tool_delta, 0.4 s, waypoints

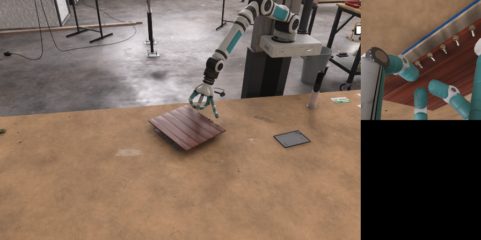R 93 805 1291, -32 91 -26, -72 -41 -56, 20, tips 0 -18 132, 108 -35 133, 11 14 132, -10 14 133, -113 -36 129. Base. Camera 864, 0 56 83, 100 0 0

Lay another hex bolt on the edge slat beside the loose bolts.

R501507487500500500501t500500500i504499496m500500500r500500500l500500500
